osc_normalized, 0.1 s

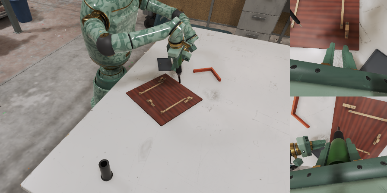R 585 -223 228, 7 29 -95, 0 -96 -29, 36. L 524 -62 70, -19 -63 -75, -83 52 -23, 20. Base. Camera 815 -1074 792, -32 66 -68, 90 44 0

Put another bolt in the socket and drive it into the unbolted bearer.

[0.098, -0.031, -0.006, -0.111, 0.030, -0.002, 0.99, -0.118, 0.092, -0.009, 0.142, -0.143, -0.181, 0.64, 0.000, 0.000, 0.000]
